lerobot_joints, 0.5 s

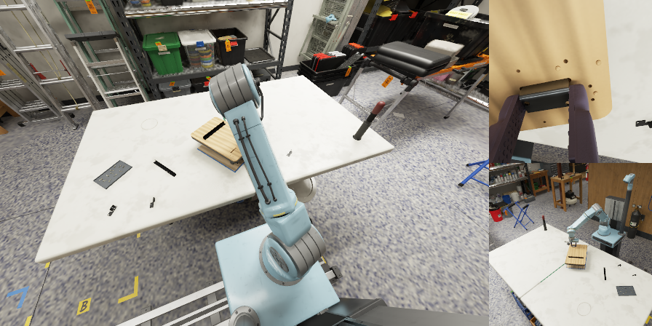R joints -16 43 -36 96 14 60 98, 596 -75 114, 1 -1 -100, 55 -83 2, 38. Torso joints 454. Base. Camera 11 159 675, 59 -21 -78, -34 -94 0
{"j1.pos": -15.7, "j2.pos": 42.8, "j3.pos": -36.0, "j4.pos": 95.9, "j5.pos": 14.0, "j6.pos": 59.5, "j7.pos": 98.3, "grip.pos": 53, "t1.pos": 454.0, "forward.pos": 0.0, "left.pos": 0.0, "turn_left.pos": 0.0}

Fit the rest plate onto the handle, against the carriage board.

{"j1.pos": -15.6, "j2.pos": 43.2, "j3.pos": -35.8, "j4.pos": 96.1, "j5.pos": 14.6, "j6.pos": 58.8, "j7.pos": 98.3, "grip.pos": 41, "t1.pos": 454.0, "forward.pos": 0.0, "left.pos": 0.0, "turn_left.pos": 0.0}
